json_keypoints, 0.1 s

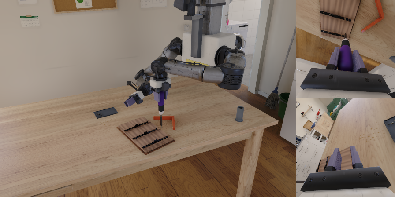R 554 -137 116, 96 13 -26, -1 -88 -47, 28. L 523 155 251, 0 -1 -100, -100 -2 0, 34. Base. Camera 1193 999 763, -52 -74 -43, -81 59 -4
{"right": {"points": [439.3, -151.7, 147.3, 554.4, -115.4, 127.3, 553.9, -157.8, 104.8]}, "left": {"points": [522.6, 156.1, 371.2, 496.1, 154.7, 251.1, 550.1, 155.7, 251.3]}, "base": [0.0, 0.0, 0.000]}

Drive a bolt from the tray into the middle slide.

{"right": {"points": [453.1, -159.6, 150.9, 568.3, -128.6, 123.5, 562.6, -168.2, 96.9]}, "left": {"points": [522.9, 184.5, 354.6, 512.6, 183.6, 234.5, 534.1, 184.0, 234.6]}}
